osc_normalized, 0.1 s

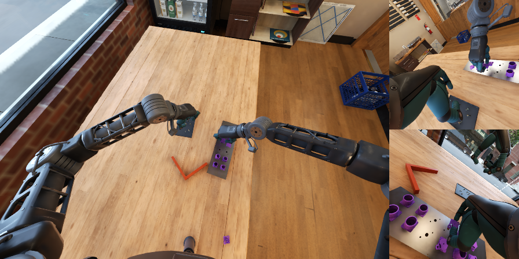R 477 -109 33, 0 0 -100, 22 97 0, 8, tips 18 30 106, 18 63 109, 7 43 67, -10 42 60. L 500 70 142, 0 0 -100, -71 70 -1, 20, tips 17 -23 107, 17 -71 108, 7 -44 74, -10 -40 66. Base. Head 7 65. Camera 220 7 684, 42 5 -91, 12 -99 0

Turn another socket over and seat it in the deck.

[0.004, 0.001, -0.028, 0.002, -0.014, 0.000, 0.90, 0.000, 0.000, 0.000, 0.000, 0.000, 0.000, 0.000, 0.000, 0.000, 0.000, 0.000, 0.000, 0.000, 0.000, 0.000, 0.000, 0.000, 0.000, 0.58, 0.000, 0.000, 0.000, 0.000, 0.000, 0.000, 0.000, 0.000, 0.000, 0.000, 0.000, 0.000, 0.000, 0.000, 0.000, 0.000, 0.000]
